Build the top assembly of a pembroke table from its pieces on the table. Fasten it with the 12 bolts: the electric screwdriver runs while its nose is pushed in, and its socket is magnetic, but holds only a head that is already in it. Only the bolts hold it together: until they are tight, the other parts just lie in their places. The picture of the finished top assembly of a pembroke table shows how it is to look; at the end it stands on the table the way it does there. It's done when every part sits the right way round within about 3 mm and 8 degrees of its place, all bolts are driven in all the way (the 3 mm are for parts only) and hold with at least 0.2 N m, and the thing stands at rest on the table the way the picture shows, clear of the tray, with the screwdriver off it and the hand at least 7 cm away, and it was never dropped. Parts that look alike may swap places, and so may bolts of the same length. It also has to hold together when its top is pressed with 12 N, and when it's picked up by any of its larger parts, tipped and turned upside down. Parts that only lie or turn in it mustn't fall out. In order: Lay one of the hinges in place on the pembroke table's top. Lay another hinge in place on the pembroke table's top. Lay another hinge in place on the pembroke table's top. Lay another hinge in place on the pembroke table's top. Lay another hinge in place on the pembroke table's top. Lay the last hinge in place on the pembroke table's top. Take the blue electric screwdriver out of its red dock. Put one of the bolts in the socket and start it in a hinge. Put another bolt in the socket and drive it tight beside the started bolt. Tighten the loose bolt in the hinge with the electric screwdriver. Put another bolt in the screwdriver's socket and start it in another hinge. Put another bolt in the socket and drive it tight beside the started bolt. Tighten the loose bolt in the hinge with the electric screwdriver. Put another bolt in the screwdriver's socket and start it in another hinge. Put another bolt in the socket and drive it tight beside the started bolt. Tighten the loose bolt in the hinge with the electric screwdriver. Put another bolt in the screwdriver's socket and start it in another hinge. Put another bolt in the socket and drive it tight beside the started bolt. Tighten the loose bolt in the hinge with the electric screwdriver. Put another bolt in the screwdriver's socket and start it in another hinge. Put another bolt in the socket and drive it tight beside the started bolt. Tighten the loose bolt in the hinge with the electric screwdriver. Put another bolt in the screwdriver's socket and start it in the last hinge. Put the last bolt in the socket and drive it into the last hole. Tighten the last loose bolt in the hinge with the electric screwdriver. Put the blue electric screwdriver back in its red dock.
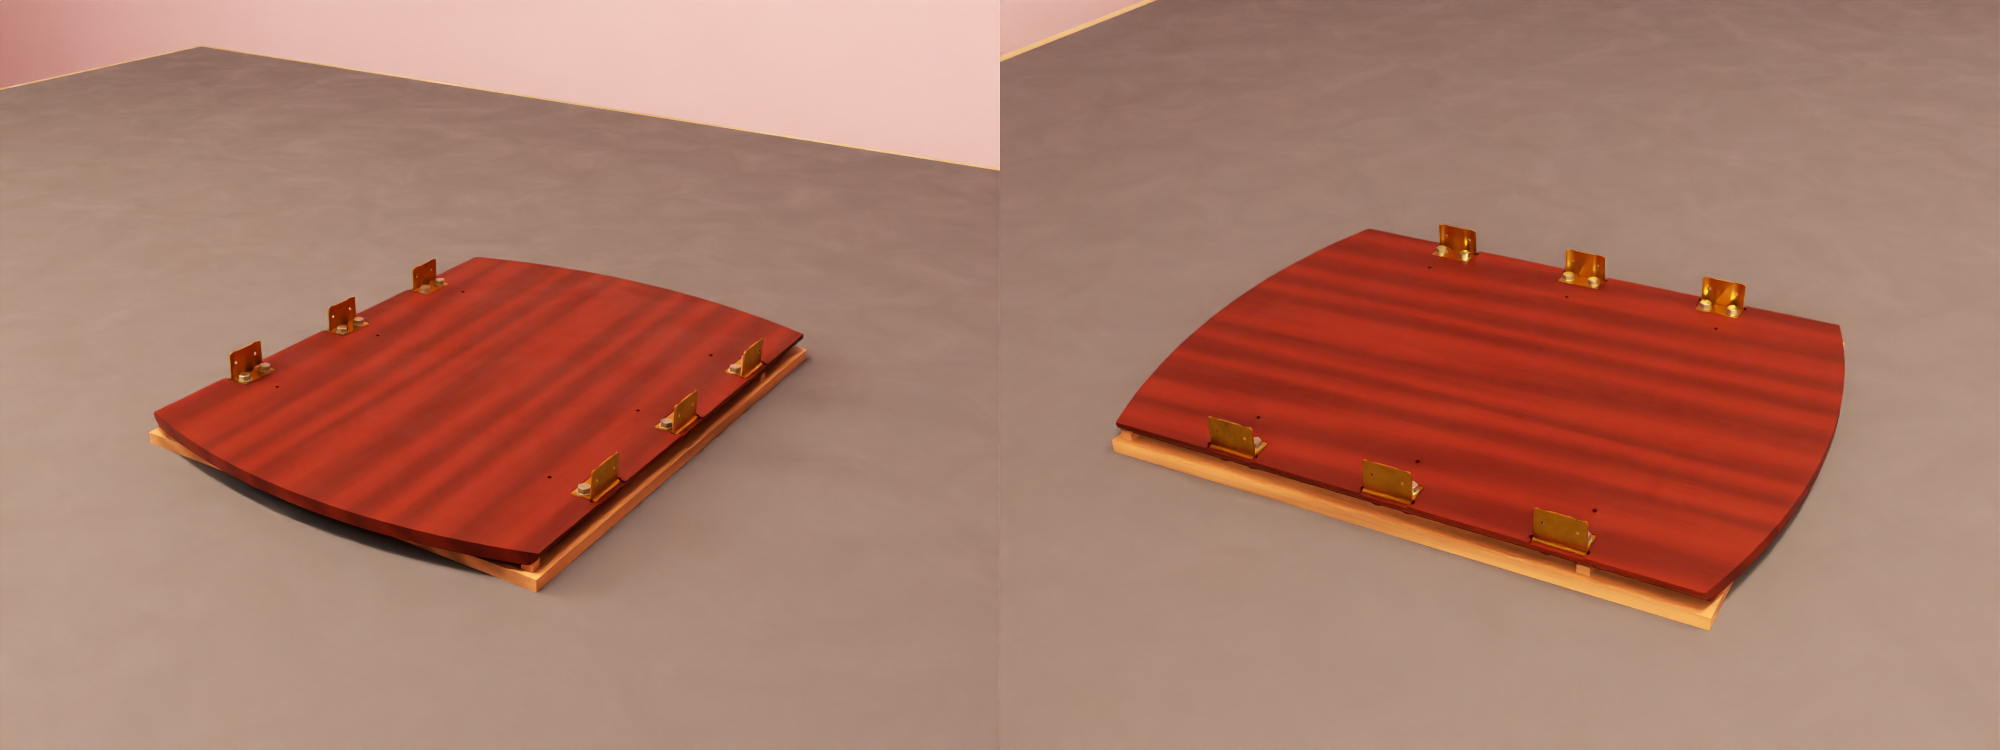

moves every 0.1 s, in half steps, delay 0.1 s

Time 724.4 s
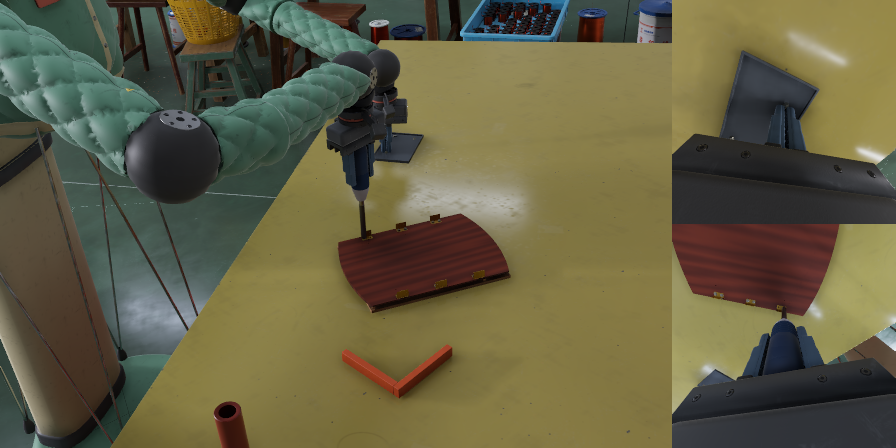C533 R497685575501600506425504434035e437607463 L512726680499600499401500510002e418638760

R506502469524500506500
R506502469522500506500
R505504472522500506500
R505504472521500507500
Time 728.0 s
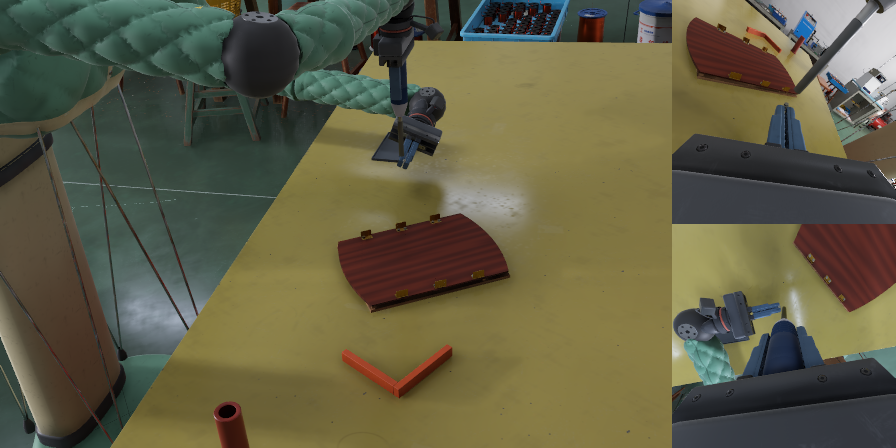C533 R521661621503600501471502404035e462592506 L519704622466520408412460524002e421674721

R501502504
hold
R498494499499500498500
hold
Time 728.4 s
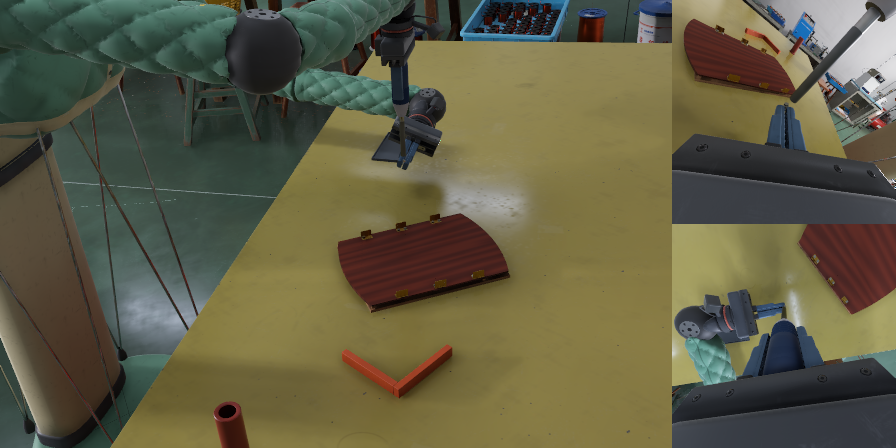C533 R521663622503600501473501404035e463592510 L519704621465520408412460525002e421674720

hold
hold
hold
hold
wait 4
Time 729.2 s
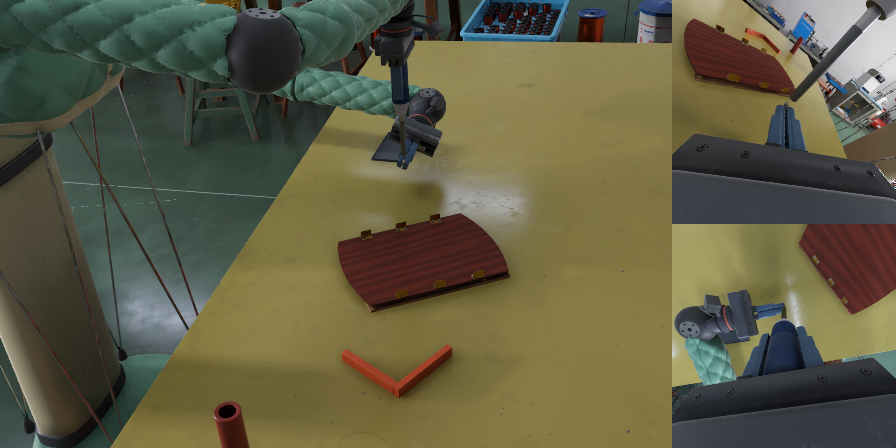C533 R521662622503600500473501404035e463591510 L519704621465520408412460525002e421674720

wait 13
L498492499
L498486501
L498482501
L498484499
L496488499
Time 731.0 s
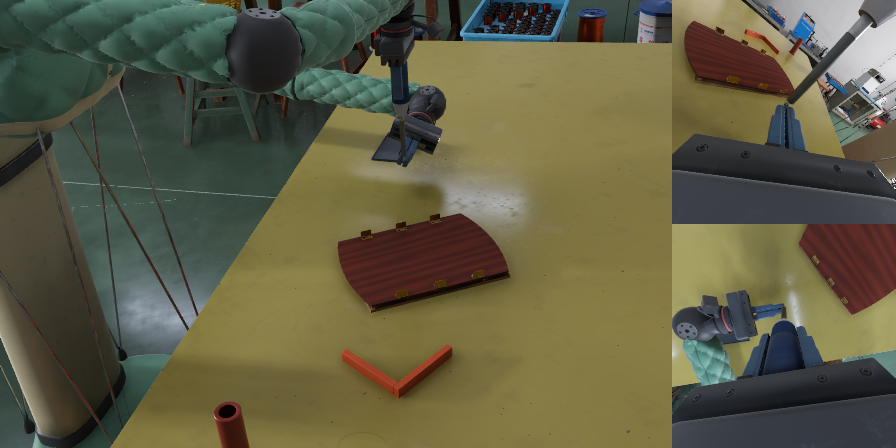C533 R521662622503600500473501404035e463591510 L519702622465520408412460525002e422674721

L494490500
L494492500
L494494500499500498500
L496496499496500485500
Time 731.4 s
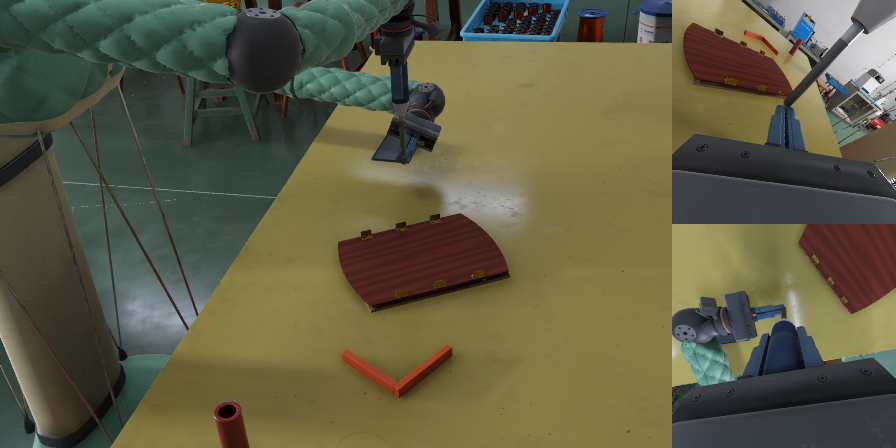C533 R521662622503600500473501404035e463591510 L519700622465520408412460525002e421673722

L499496498491500469500
L501496498490500465500
R499496498499504498500 L503496497488500466500
R499498498499536498500 L503496497490500470500
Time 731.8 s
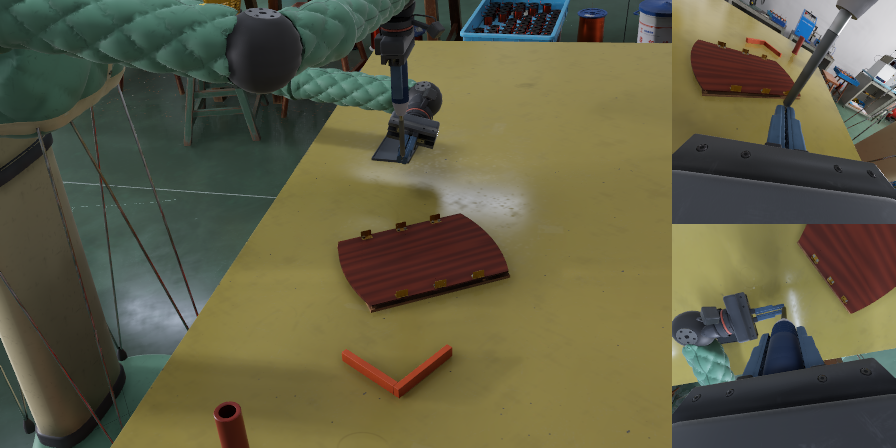C533 R521662622502600500473501404035e463591510 L519701622469522407406478526002e419675722

R498498499499572498500 L503496497493500473500
R498496499501592498500 L501496498495500483500
R498496499502592499500
R498494499502526499500
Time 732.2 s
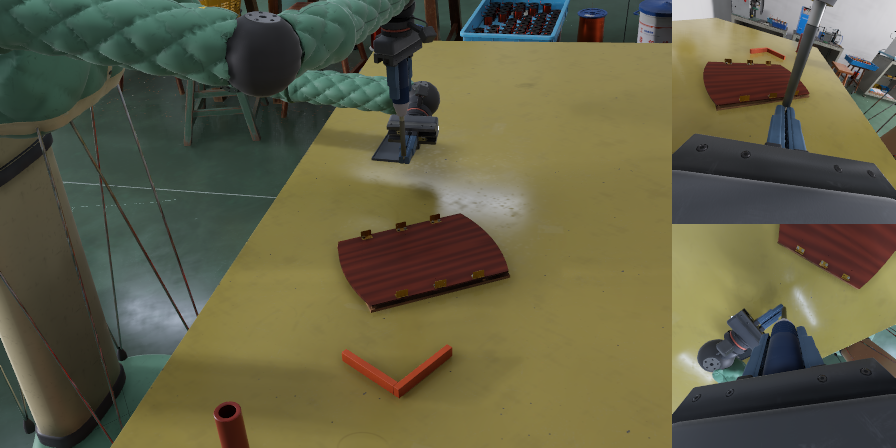C533 R521662621503600499434501425035e462593510 L520700621473522406404497527001e417676720

R496494501501446498500 L498496501
R498494501501404498500
R498494501500396500500 L496496499
R498494499500400500500
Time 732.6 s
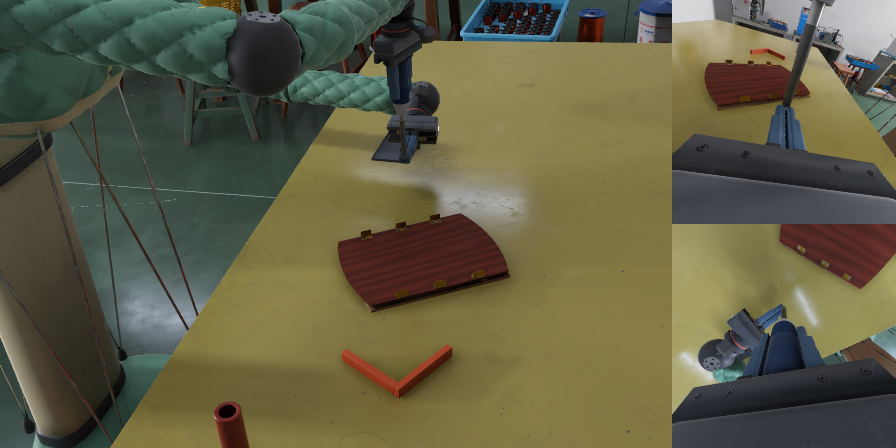C533 R521662622503600500450501414035e463592510 L520701622474521406404497527001e417677720

R498494499501402498500 L499496498
R498494499501404498500
R496494499499408498500
R496494499500458500500 L496496499
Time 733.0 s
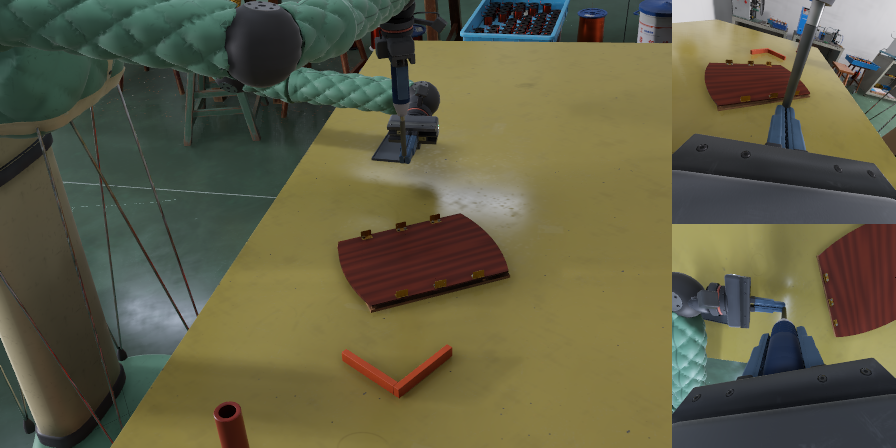C533 R522662623503600502521501402035e463589509 L520700621474521406404497527001e417677720

R498494499500512500500 L496496499
R498494499500526500500
hold
hold
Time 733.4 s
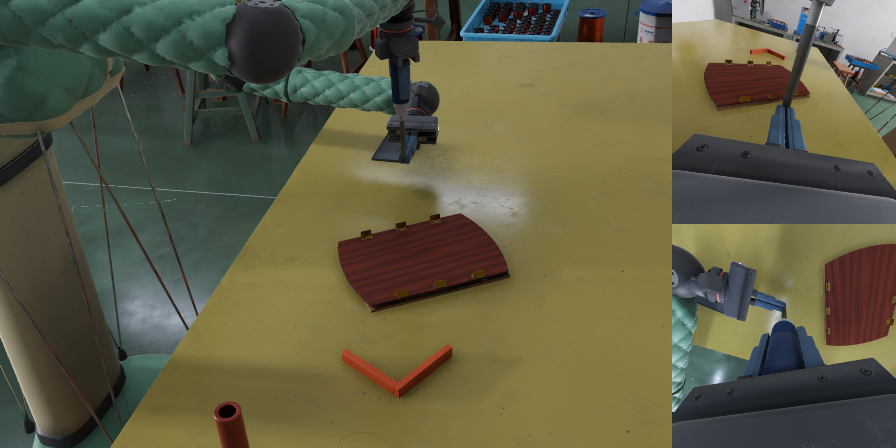C533 R522662623503600502530501405035e463588510 L520700621473521406404497527002e417677720

hold
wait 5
L498498499500500500514
L498498499500500500508
hold
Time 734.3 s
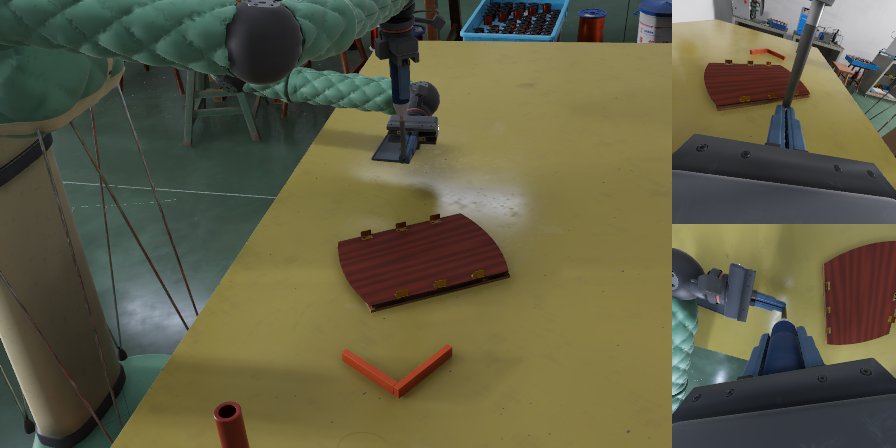C533 R522662623503600502529501404035e463588510 L520700621473521406404497527003e417677720

hold
hold
hold
hold
hold
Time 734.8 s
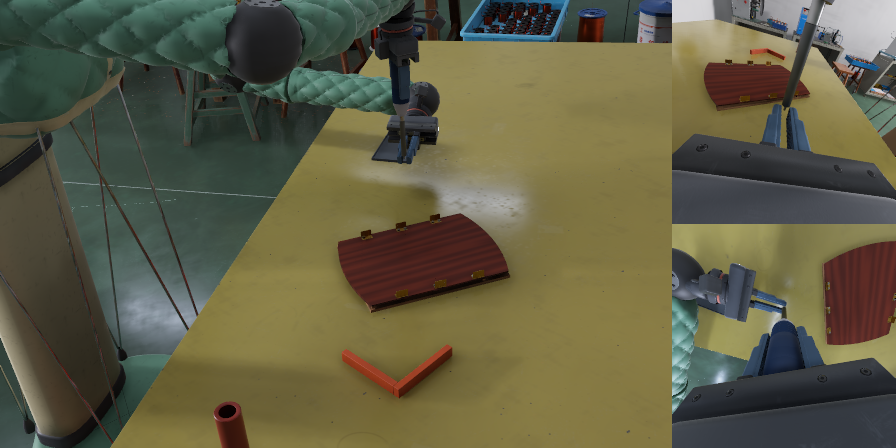C533 R522662623503600502529501404035e463588510 L520701621473521406404497527009e417677720

R496494495500502500500 L499496502501500498500
R492494486500506500500 L499498511
R486494471500516500500 L501496525507502496500
R478496452501528502500 L500494544514502490500
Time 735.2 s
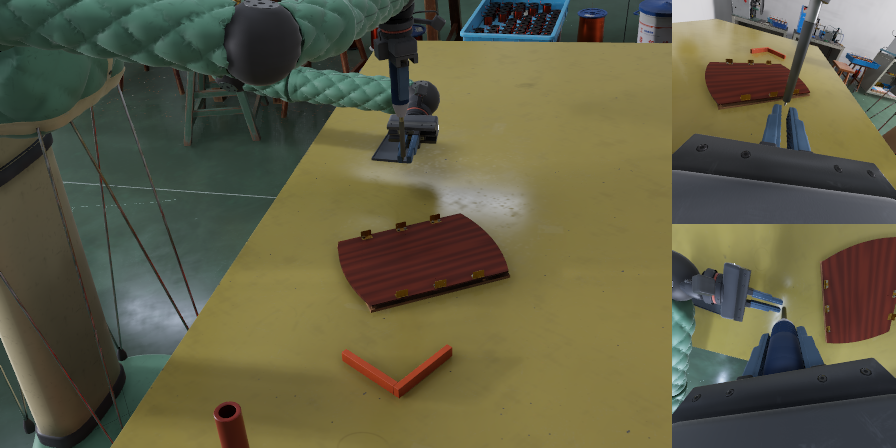C533 R521662621503600502526501403035e463588508 L520701623473522406404498527009e417676721

R469500434502542501500 L499492565524504483500
R463506419502556501500 L496492582535506476500
R458512410502564501500 L498490598541508470500
R458518408501568502500 L499496608549512468500
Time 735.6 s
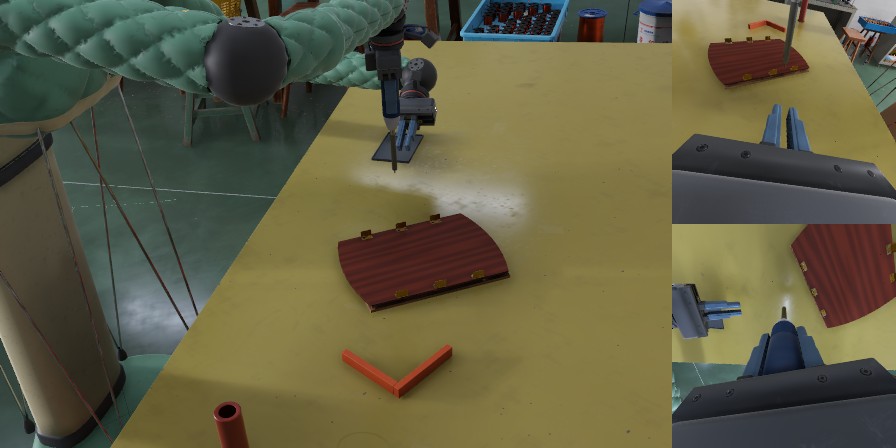C533 R515664606503600502491503400035e459589495 L520700638475545414405506531009e417668732

R457524412501566502500 L496502607552514469500
R457528412501566502500 L497506611552516469500
R459534418501562502500 L496512613552518469500
R465538433501550504500 L495518609553518473500
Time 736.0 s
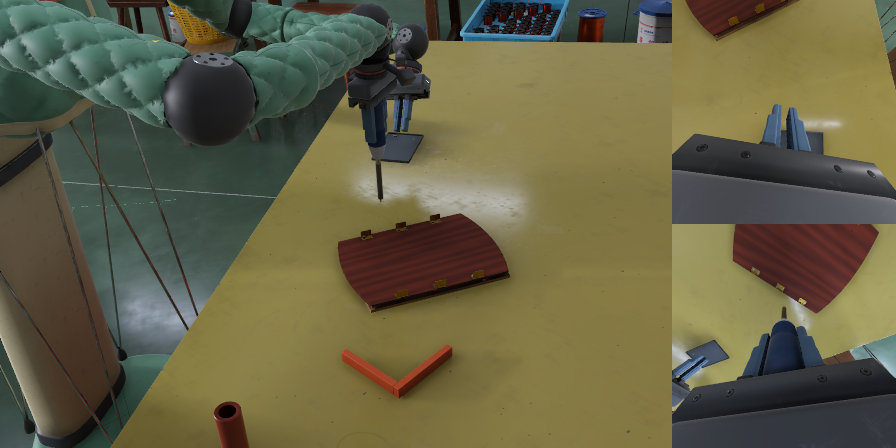C533 R506670586503600502445503416035e449594476 L520702662482577439412514544009e417651751

R471540448501540502500 L496522613553518475500
R480536466501528502500 L498528613554520477500
R487528483500516500500 L498530604550520480500
R492518494 L498526592545518481500
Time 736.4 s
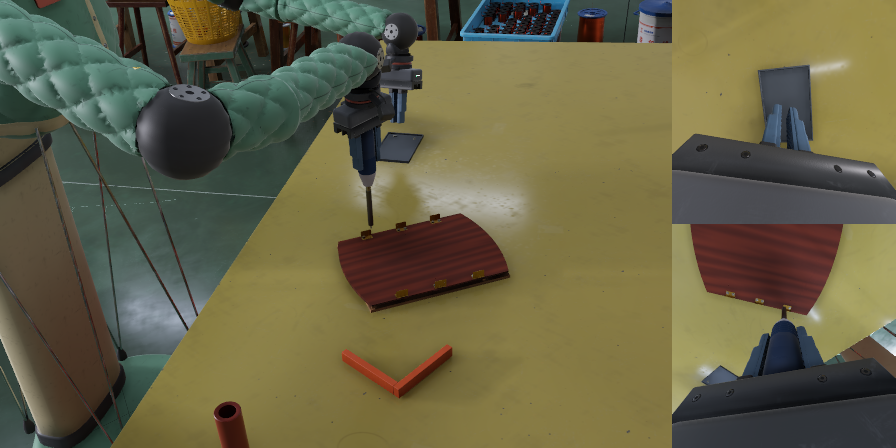C533 R501679577501600502425502434035e442600466 L520709686492597476421509561009e416636763

R496508499 L496518569534512487500
L497512549525508491500
L497506526513506496500
L496500509
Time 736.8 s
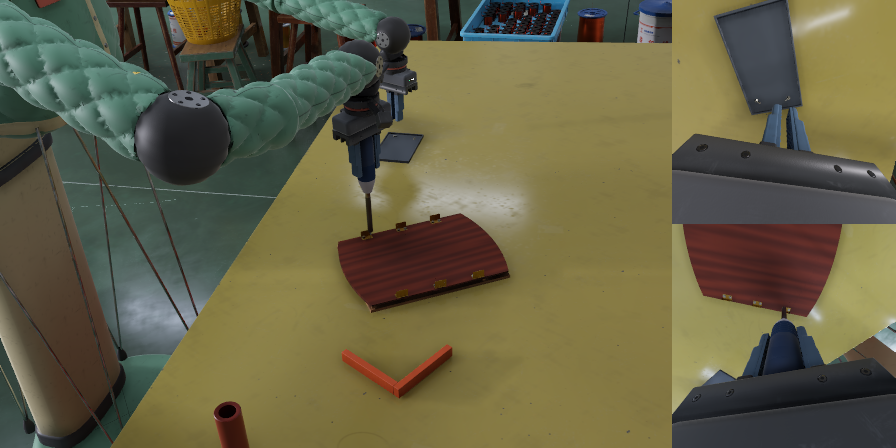C533 R500681576502600502424502435035e441602466 L520714700499600498427501569009e415629767

L496496501502500499500
hold
hold
hold
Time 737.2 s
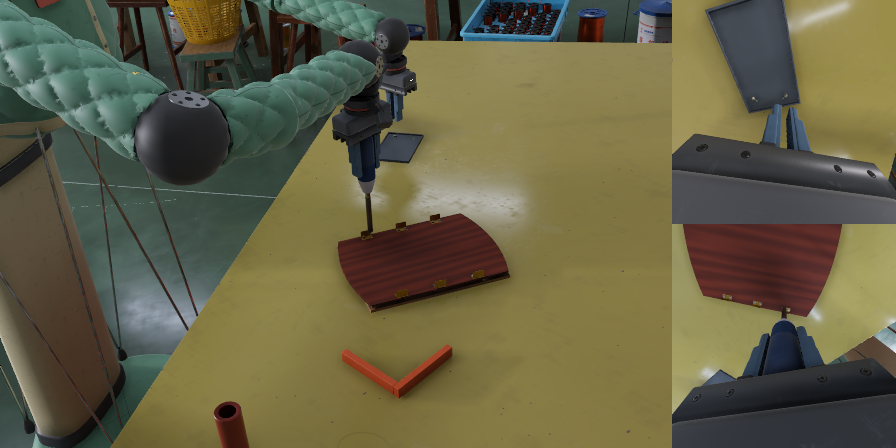C533 R500681576502600502425502434035e441602466 L520714700499600499428500569009e415628768

hold
hold
hold
hold
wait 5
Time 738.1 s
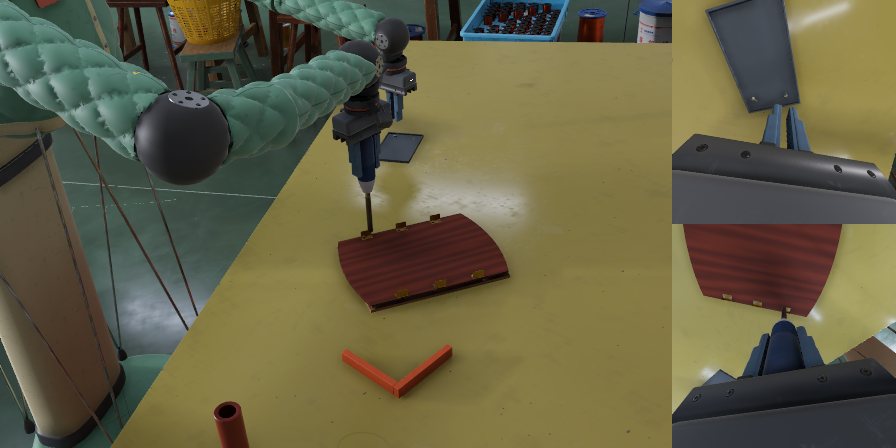C533 R500681576502600502425502434035e441602466 L520714700499600499428500569009e415628768

hold
hold
hold
hold
hold
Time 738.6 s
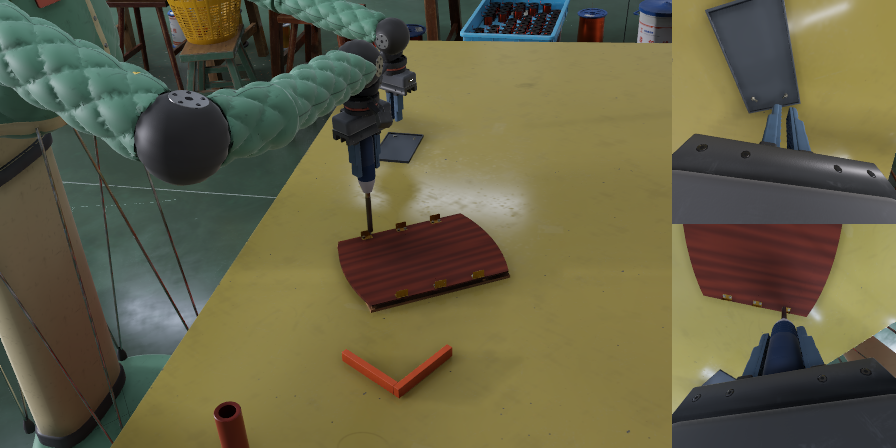C533 R500681576502600502425502434035e441602466 L520714700499600499428500569009e415628768

hold
hold
hold
hold
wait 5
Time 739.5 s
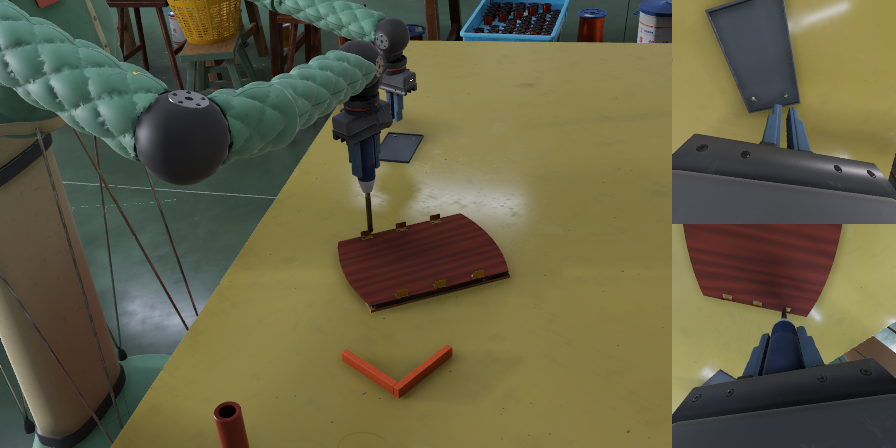C533 R500681576502600502425502434035e441602466 L520714700499600499428500569009e415628768

R498496499
R497500503
R495502505
R495504505
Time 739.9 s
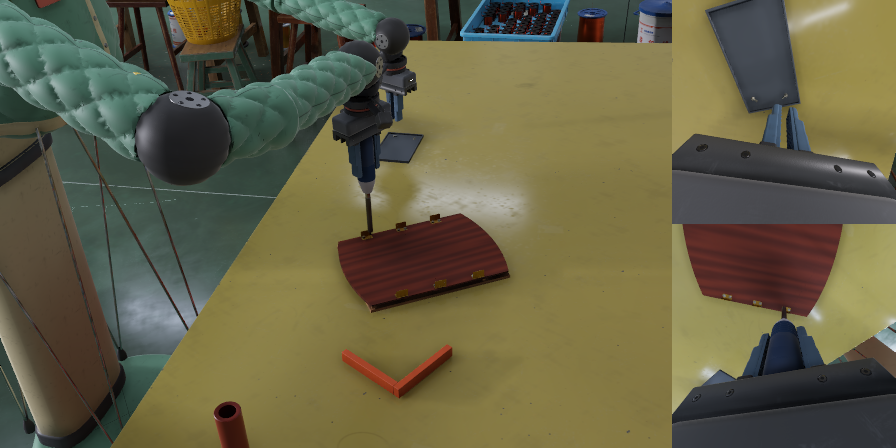C533 R500682577502600502425502434035e441603466 L520714700499600499428500569009e415628768

R497502503
R498500501
R498498499
R498498499
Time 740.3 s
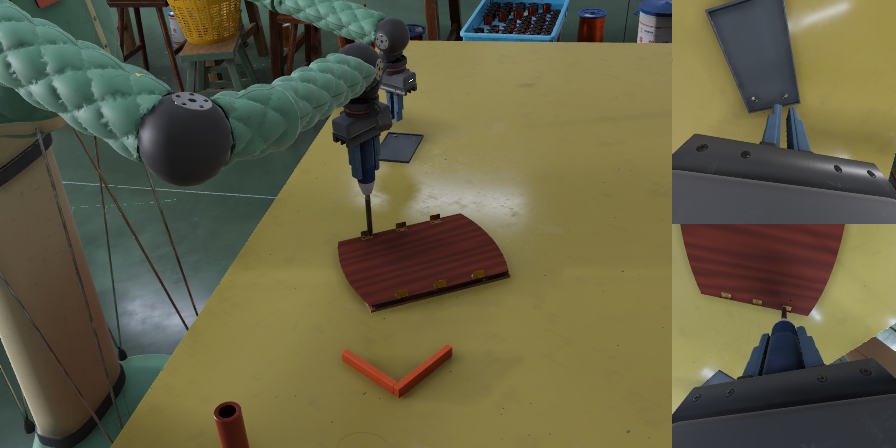C533 R500683578502600502425502434035e441603467 L520714700499600499428500569009e415628768

R498500499
hold
R498498499
R498498499
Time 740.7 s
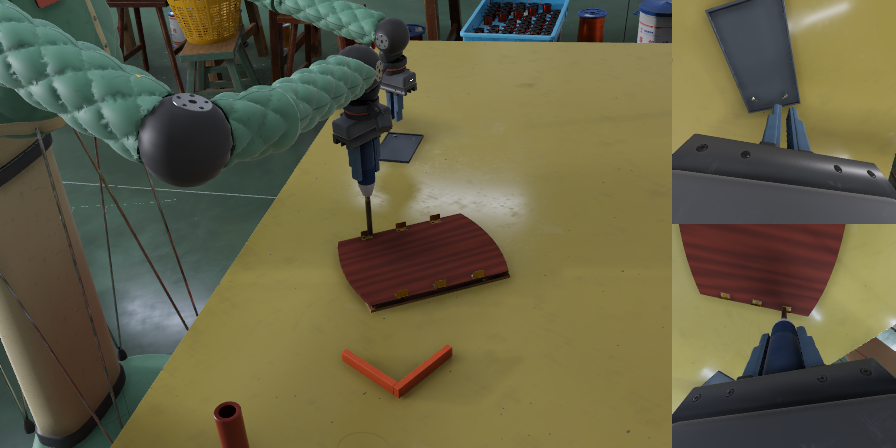C533 R500684578502600502425502434035e441604467 L520714700499600499428500569009e415628768

R498500499
hold
R498498499
R497498497
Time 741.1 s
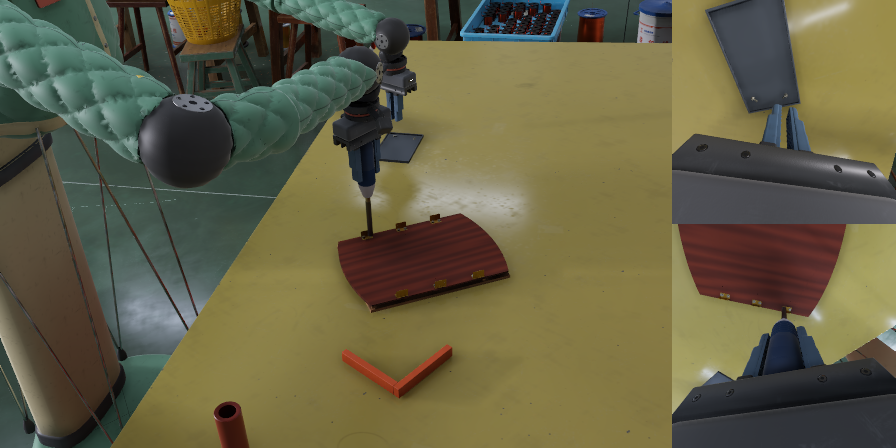C533 R500685578502600502425502434035e441604467 L520714700499600499428500569009e415628768

R498500499
R498494499 L498496499
hold
hold
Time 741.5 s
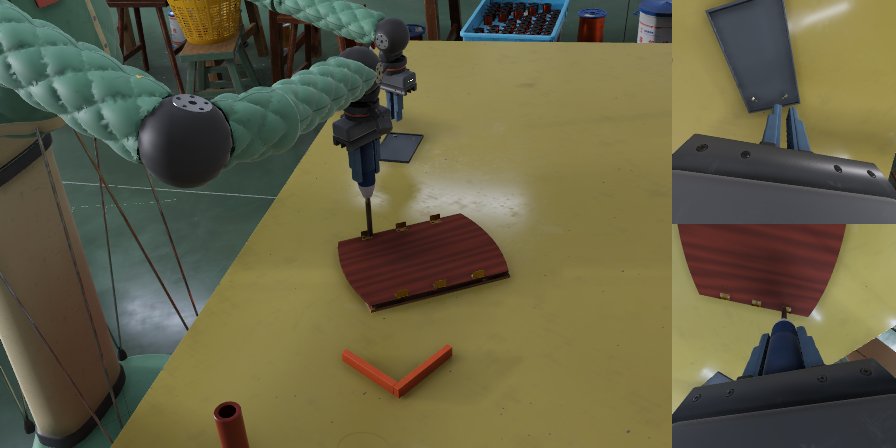C533 R500685578502600502425502434035e441604467 L520714700499600499428500569009e415628767

R498496499
hold
hold
hold
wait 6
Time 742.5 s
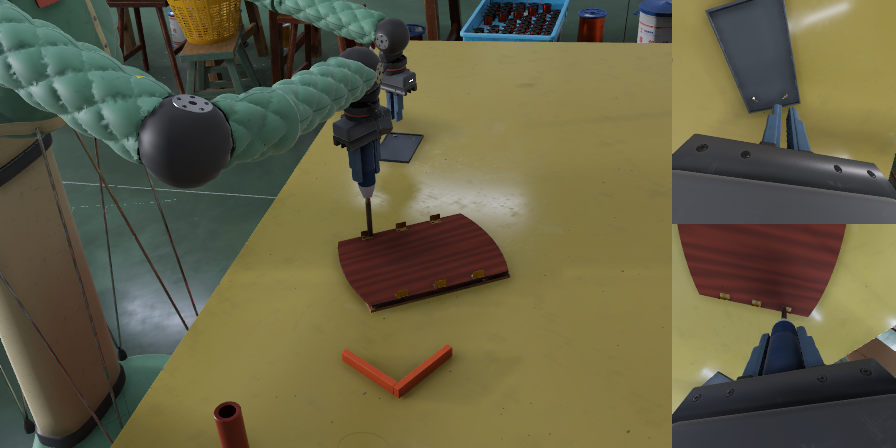C533 R500685578502600502425502434035e441604467 L520714700499600499428500569009e415628767

hold
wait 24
L498498499
R498498499 L495506497
R498500499 L493516496
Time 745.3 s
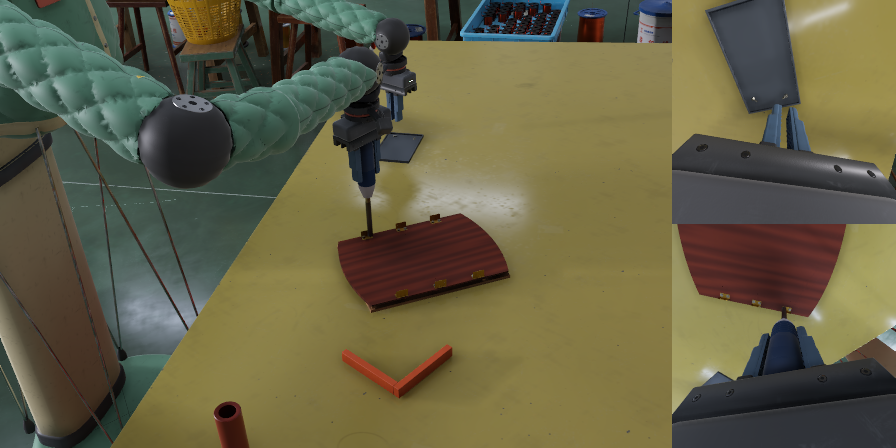C533 R500685578502600502425502434035e441604467 L520714700499600499428500569009e415628767

R498504499 L490526494
R498506499 L490532492
R498506499 L492532492
R498506499 L494526493
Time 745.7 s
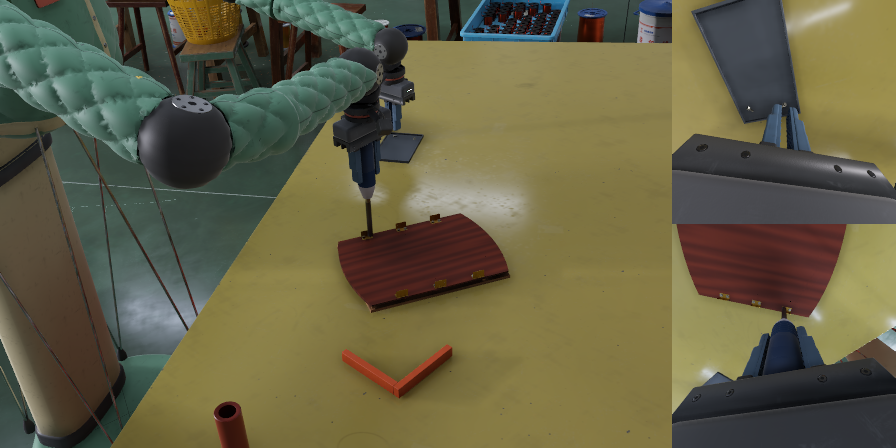C533 R500686578502600502425502434035e441605467 L518721699499600499428500569009e415631766

R498508499 L495518497
L496512499
R496506499 L498506501
R495508497 L498502499500500500491
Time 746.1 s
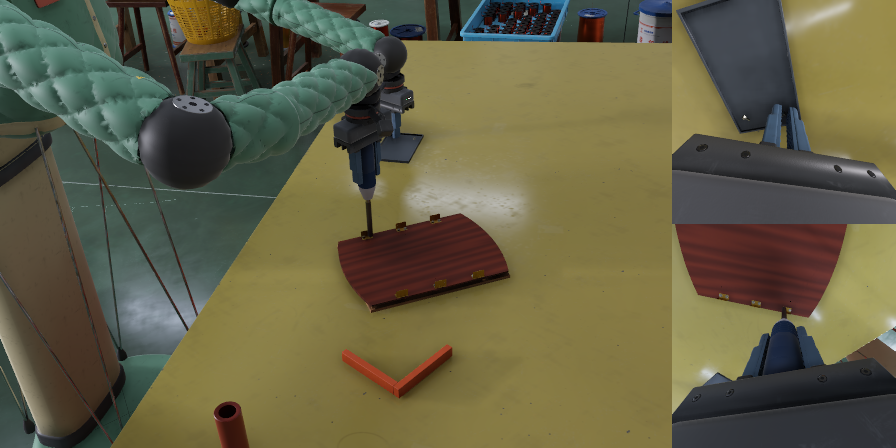C533 R500686578501600502425502434035e441605468 L517725698499600499428500569009e414634764

hold
hold
R498508499
hold
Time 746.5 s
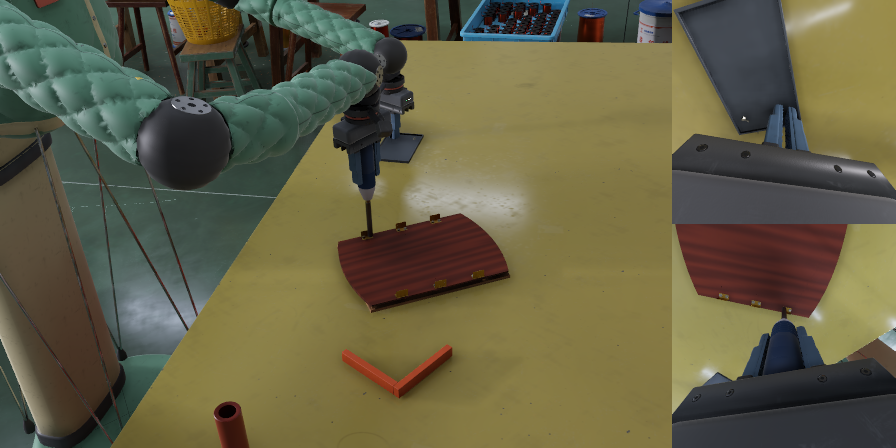C533 R500686578502600502425503434035e441605467 L517725698499600499428500569006e414635764

hold
hold
hold
L500494500
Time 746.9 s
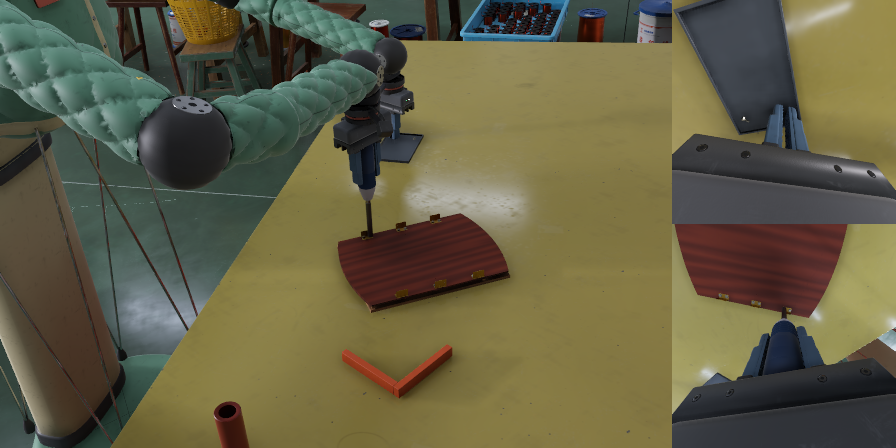C533 R500686578501600502425502434035e441605468 L517725698499600499428500569006e414635764

L499488498
L496484495
L496486485
L495492481
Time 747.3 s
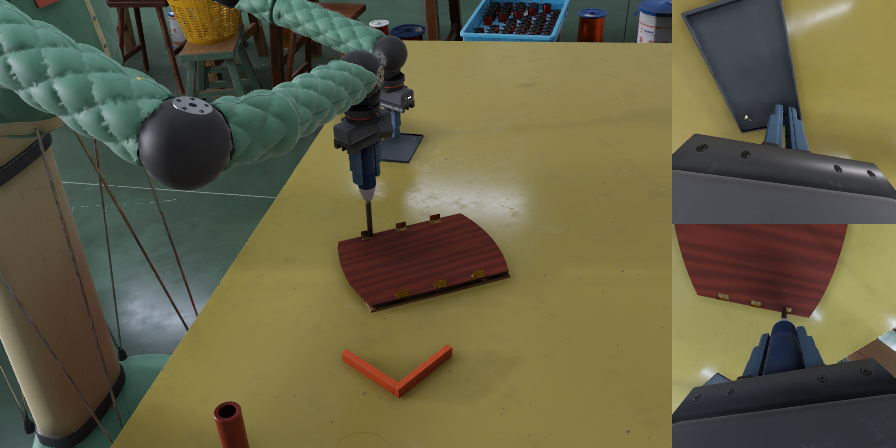C533 R500687578501600502425502434035e441605468 L517724698499600499428500569006e415634764

L495500483
L496504487
L498506492
L499504498500500500514
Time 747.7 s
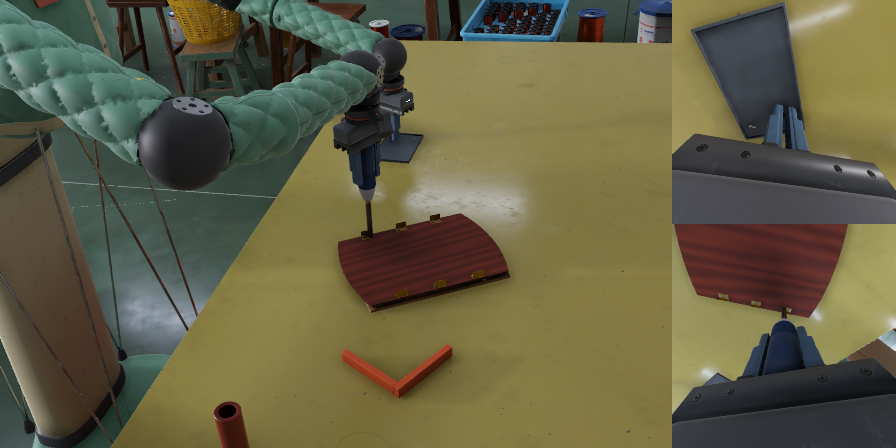C533 R500687578501600502425502434035e441605468 L517725694499600499428500569006e415636763

L498500501500500500504
hold
hold
L498492499502502499500
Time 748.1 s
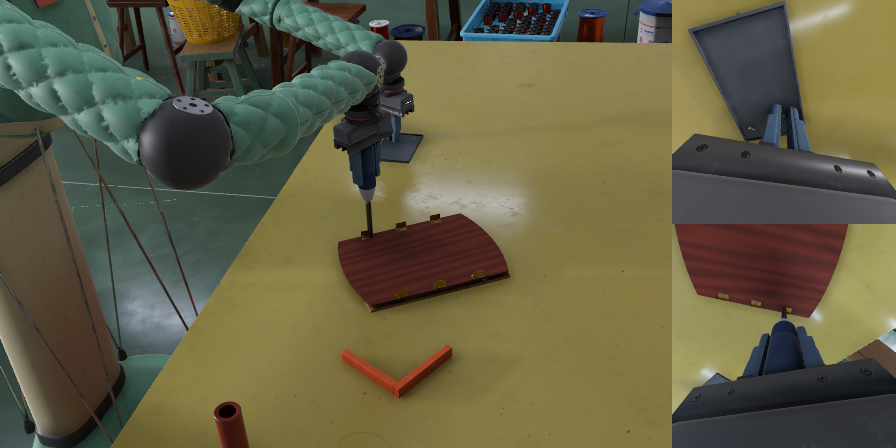C533 R500687578501600502425502434035e441605468 L517725694499600499428500569010e415637763

L500486500500504500500
L502476501499512498500
L505466503499528498500
L507458502500544500500
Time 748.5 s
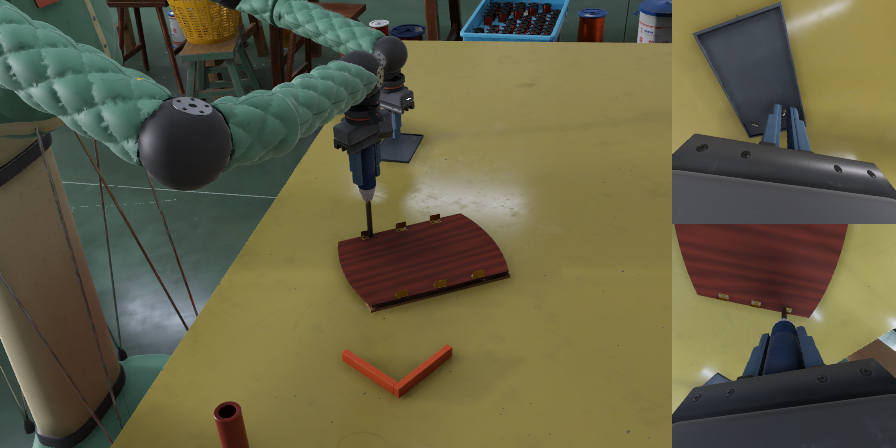C533 R500687578501600502425502434035e441605468 L518722695499600499433500574010e415635764

L511456503500552500500
L509464504500552500500
L507474502500542500500
L503484503500528500500
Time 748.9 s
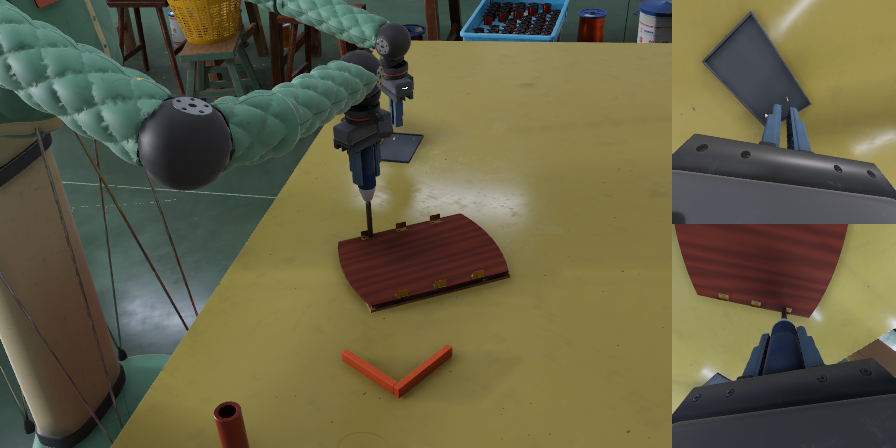C533 R500687578501600502425502434035e441605468 L520715696499600499464501593010e418629766

L500490500
hold
L498496499
hold
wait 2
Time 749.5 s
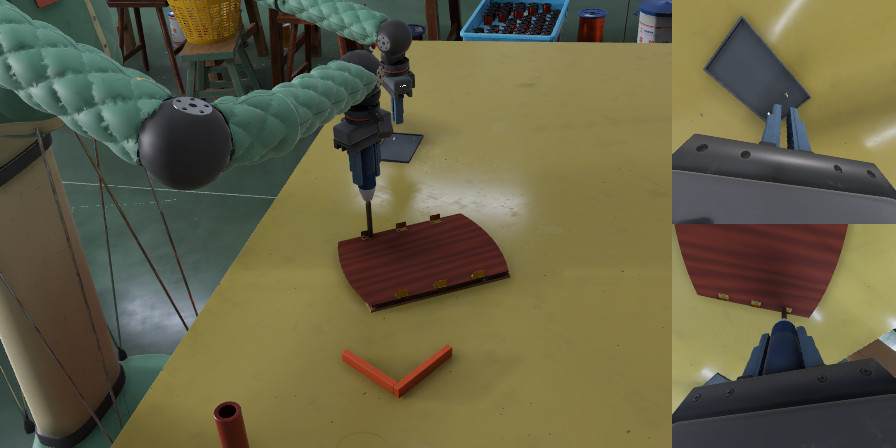C533 R500687578501600502425502434035e441605468 L520714696499600499472501596010e419627766

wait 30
R497502497502500499500
R496496495
R499494490507500502500
R502498479516500504500
R504502470522500504500
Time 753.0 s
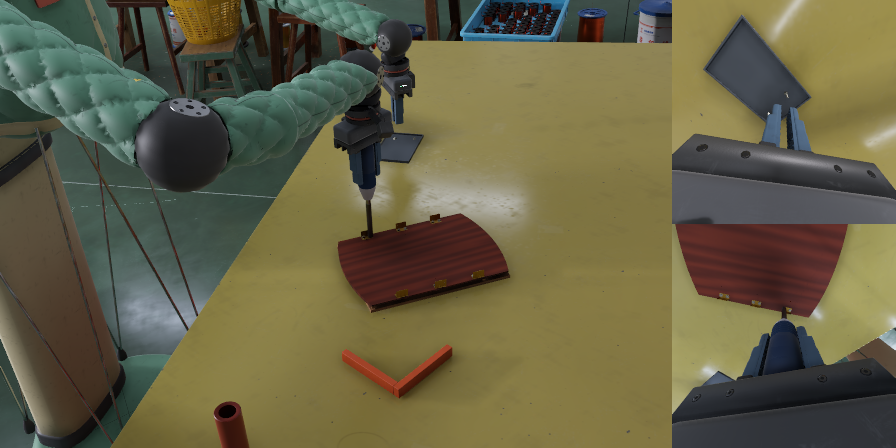C533 R500686577501600505425504434035e440605466 L520714696499600499472501596010e419627766

R504502468524500506500 L498496499
R504504470522500506500
R505506472521500507500
R505506474520500505500
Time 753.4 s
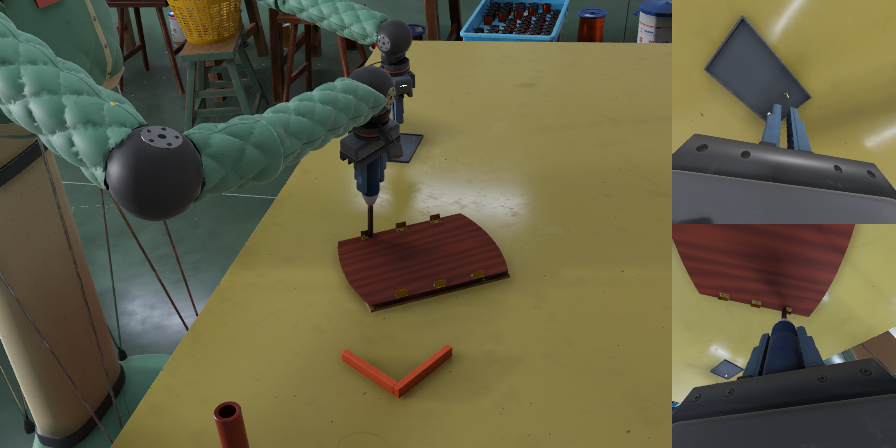C533 R502687571496597523424512436035e432610457 L520713696499600499472501596010e419627766

R504504476518500503500
R503502481511500503500
R503496487504500501500
R499488496498500499500 L498500501502494499500
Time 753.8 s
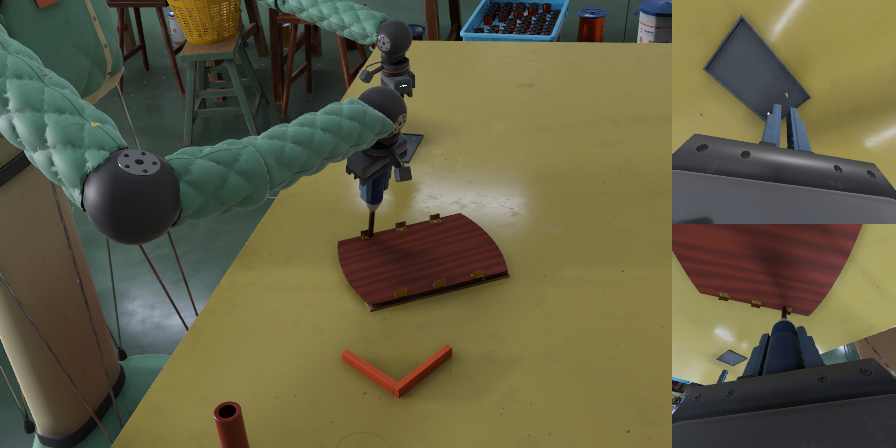C533 R503689566492593536424518438035e425615453 L520714696499600499472501596010e419627767

R495482505489500497500 L496506501502482499500
R492480515482500495500 L495514504500464500500
R486480523478500494500 L493524506500442500500
R479480529475500492500 L494532508500432500500
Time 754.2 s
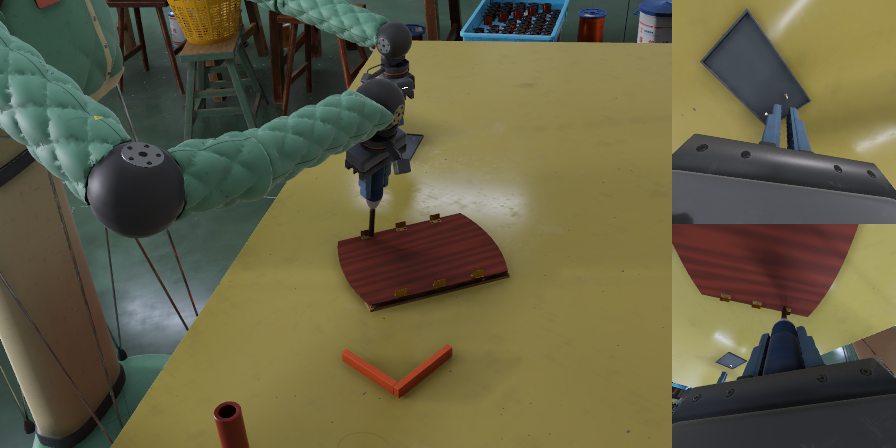C533 R503687567494595530424515437035e428612454 L520715696499600499459500591010e418629766

R475484530473500491500 L495534505500438500500
R475488530473500493500 L495528504500456500500
R478492527476500494500 L496520501502478499500
R481494522482500495500 L498514499
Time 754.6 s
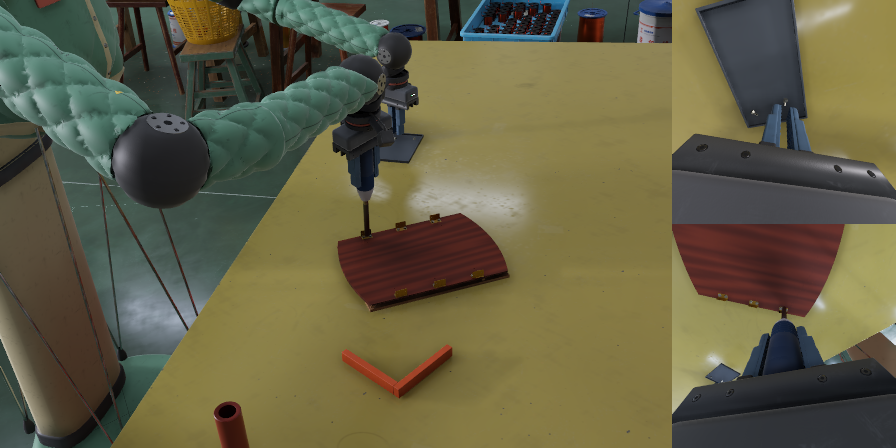C533 R499684573499599511424507435035e436606460 L520723698499600499425500566010e416635763

R489496511491500496500 L498506499
L498500499499500498500
hold
L498496499500500500500
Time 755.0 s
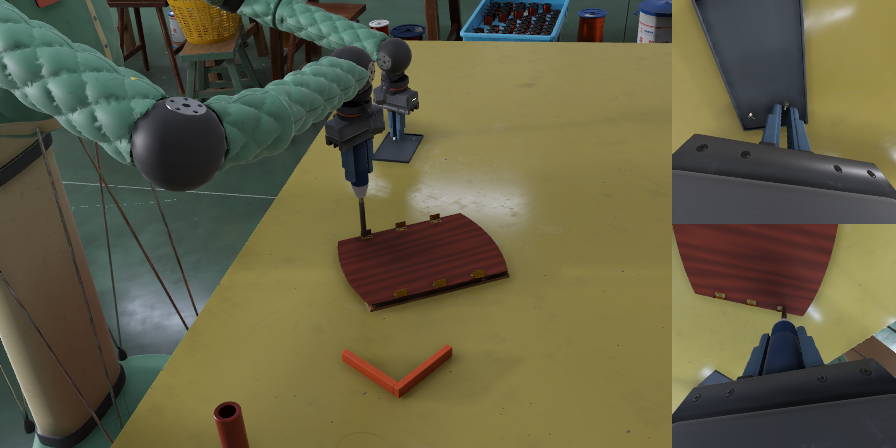C533 R497684577502600502425503434035e440604465 L520725698499600499423500563010e415637762

R498496499
hold
hold
hold
hold
